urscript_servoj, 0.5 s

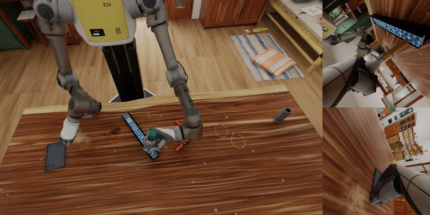R joints 12 13 -32 104 -29 -99 30, 541 -262 48, -14 -51 -85, 98 -21 -3, 0, tips 19 44 122, 20 56 123, 7 48 72, -11 45 64. L joints 30 18 7 79 100 -85 -160, 710 142 189, 70 -71 -3, 71 70 3, 0, tips 22 -64 116, 21 -40 73, 6 -39 73, -10 -37 66. Torso joints 765. Base. Camera 954 203 869, -56 4 -83, 11 99 -2
servoj([0.2114, 0.2255, -0.5638, 1.8067, -0.4976, -1.7304, 0.5163]) # right
rq_move(255) # right
set_thumb([0.019, 0.044, 0.122]) # right
set_index([0.020, 0.056, 0.123]) # right
set_middle([0.007, 0.048, 0.072]) # right
set_ring([-0.011, 0.045, 0.064]) # right
servoj([0.5154, 0.3088, 0.1253, 1.3862, 1.7503, -1.4839, -2.7914]) # left
rq_move(255) # left
set_thumb([0.022, -0.064, 0.116]) # left
set_index([0.021, -0.040, 0.073]) # left
set_middle([0.006, -0.039, 0.073]) # left
set_ring([-0.010, -0.037, 0.066]) # left
set_torso([0.765])
set_base([0.000, 0.000, 0.0000])

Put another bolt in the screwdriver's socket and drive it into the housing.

servoj([0.1970, 0.2593, -0.6544, 1.8431, -0.5259, -1.6971, 0.4332]) # right
set_thumb([0.017, 0.049, 0.120]) # right
set_index([0.020, 0.054, 0.122]) # right
servoj([0.5158, 0.3105, 0.1228, 1.3898, 1.7474, -1.4829, -2.7833]) # left
set_thumb([0.024, -0.071, 0.111]) # left
set_index([0.022, -0.047, 0.061]) # left
set_middle([0.007, -0.050, 0.064]) # left
set_ring([-0.011, -0.045, 0.058]) # left
set_base([0.000, 0.000, 0.0001])
